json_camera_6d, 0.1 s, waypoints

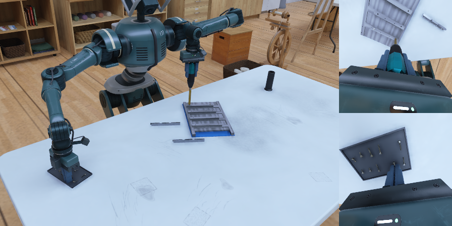R -374 240 1158, -2 86 50, 77 33 -54, 2. L 107 -191 1556, -2 86 50, -95 13 -27, 34. Base. Camera 1575, 3 -86 -50
{"right": {"position": [-0.374, 0.240, 1.158], "rotation": [0.633, -0.376, 0.677, 0.774, 0.334, -0.537], "gripper": 0.002}, "left": {"position": [0.107, -0.191, 1.556], "rotation": [0.303, 0.484, -0.821, -0.953, 0.133, -0.273], "gripper": 0.034}, "base": [0.000, 0.000, 0.000]}

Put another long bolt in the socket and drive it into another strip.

{"right": {"position": [-0.373, 0.242, 1.159], "rotation": [0.632, -0.376, 0.677, 0.774, 0.334, -0.537], "gripper": 0.000}, "left": {"position": [0.104, -0.190, 1.557], "rotation": [0.303, 0.482, -0.822, -0.953, 0.133, -0.273], "gripper": 0.000}, "base": [0.000, 0.000, 0.000]}
